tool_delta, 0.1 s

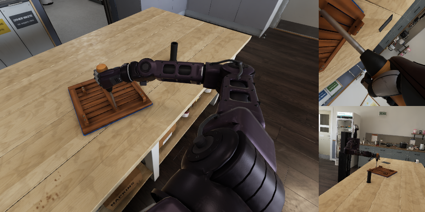R -229 363 453, -77 11 63, -61 19 -77, 0, tips 31 51 88, 16 29 67, 4 25 65, -7 21 62, -18 23 63. Base. Head -51 50. Camera 1300, 0 77 64, 100 0 0

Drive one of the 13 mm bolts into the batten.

R501501501500501500500t498510494i501507476m499513482r499513480l498512473 B500500500
